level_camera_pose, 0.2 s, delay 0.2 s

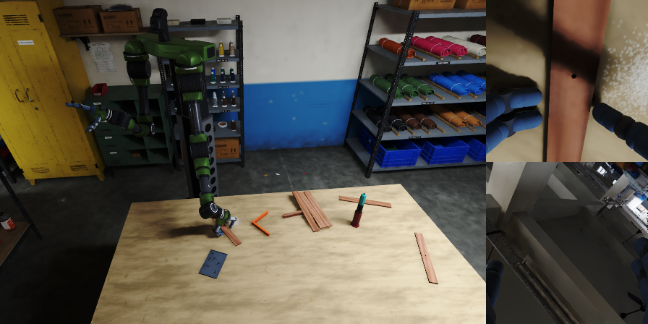R -768 567 1205, -30 -28 -91, 64 65 -41, 126, tips 0 -75 146, 12 74 147, -12 74 147. L -115 1239 1103, 8 99 6, 81 -10 58, 44, tips 0 32 130, 12 -30 129, -12 -29 129. Base. Camera 2000, -1 57 82, 100 1 0
R308642551470472409564565459126t500500500i500500500m500500500 L471810526508599506581490558044t500500500i500500500m500500500 B500500500

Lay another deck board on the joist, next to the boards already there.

R308642551471472409564565459126 L471811526508599507581489558034t500495500i500505501m500505501
